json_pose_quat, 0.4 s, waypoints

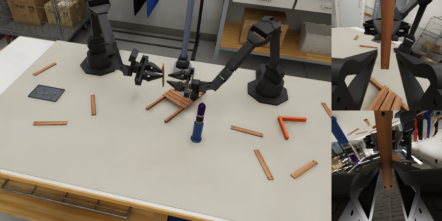R 293 -60 179, 0 100 -1, -97 0 26, 20. L 283 -21 149, 0 -100 -1, -97 -1 25, 34. Camera 1261 138 887, -72 -12 -69, -21 98 4
{"right": {"position": [0.293, -0.060, 0.179], "rotation": [0.426, -0.433, 0.564, 0.559], "gripper": 0.020}, "left": {"position": [0.283, -0.021, 0.149], "rotation": [0.556, 0.563, -0.433, 0.432], "gripper": 0.034}}

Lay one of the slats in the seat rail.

{"right": {"position": [0.293, -0.061, 0.179], "rotation": [0.425, -0.435, 0.564, 0.559], "gripper": 0.015}, "left": {"position": [0.283, -0.034, 0.148], "rotation": [0.558, 0.560, -0.436, 0.429]}}
